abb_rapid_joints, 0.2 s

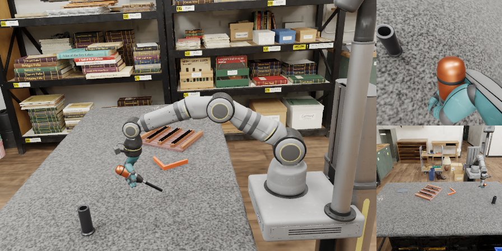R joints 9 51 3 58 -1 64 47, 607 -34 131, -24 50 -83, 54 -64 -54, 0, tips 13 27 102, 17 36 103, 4 36 101. Torso joints 512. Base. Camera 372 971 743, 2 -93 -36, -100 0 -6
MoveAbsJ [9.0,51.0,3.1,57.8,-1.0,63.6,47.4], vmax, fine, tool0;
g_MoveTo 0.0;
Set_thumb [12.7,26.5,101.5];
Set_index [17.3,35.7,102.8];
Set_middle [4.0,36.2,100.9];
Set_torso [512.0];
Set_base [0.0,0.0,0.0];

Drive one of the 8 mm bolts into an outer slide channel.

MoveAbsJ [11.3,55.0,1.8,56.4,-1.0,73.7,46.4], vmax, fine, tool0;
Set_thumb [14.0,35.8,99.4];
Set_index [13.9,17.3,90.9];
Set_middle [4.0,36.0,100.8];
